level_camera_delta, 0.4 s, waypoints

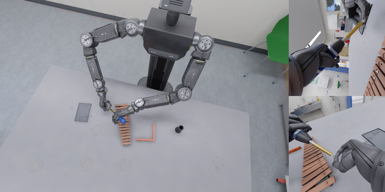R -200 1078 360, 70 61 -37, -59 21 -78, 0, tips 15 34 90, 16 44 91, 5 37 55, -9 35 49, -18 34 45. L -139 1012 246, -40 56 -72, 87 48 -11, 0, tips 14 -48 100, 18 -59 104, 4 -34 103, -10 -49 102, -23 -48 91. Base. Camera 1137, 5 92 40, 100 -5 0

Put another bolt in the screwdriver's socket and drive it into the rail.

R500500500t500502499i500497499m500500500r500500500l500500500 L498504499504501500500t500488494i500503500m501504497l500501500 B500500500
